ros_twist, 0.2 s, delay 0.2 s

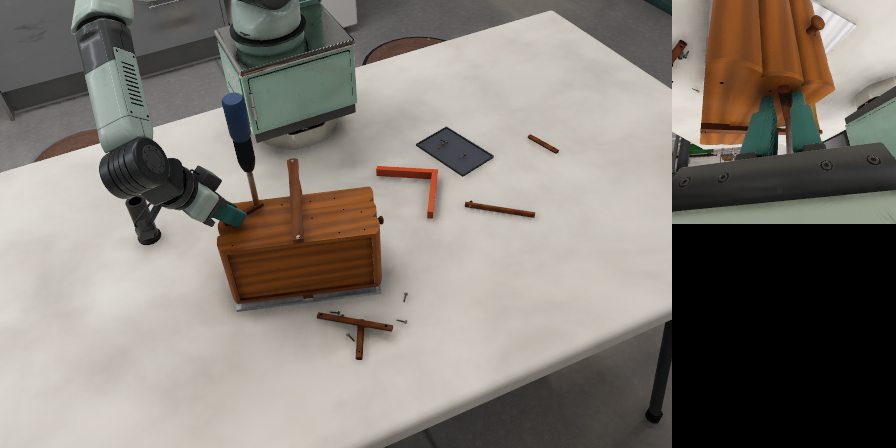R 420 -250 172, -19 55 -82, -94 -33 0, 19. Camera 1240 -337 920, -67 22 -70, 39 92 -8

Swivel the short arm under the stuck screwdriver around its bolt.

twist: {linear: {x: 0.000, y: 0.000, z: 0.000}, angular: {x: 0.00, y: 0.00, z: 0.00}}
gripper: {position: 0.014}
